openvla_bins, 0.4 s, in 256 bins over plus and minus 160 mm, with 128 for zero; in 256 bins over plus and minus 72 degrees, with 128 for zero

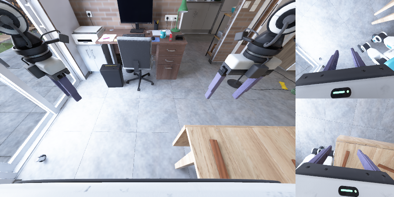R 313 -14 415, 0 64 76, 100 0 0, 108. L -316 -14 416, 0 64 77, 88 37 -31, 50. Base. Head 0 50. Camera 567, 0 -64 -77

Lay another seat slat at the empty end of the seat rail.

133 131 125 128 129 129 215 134 125 131 128 129 129 100 131 128 125 128 128
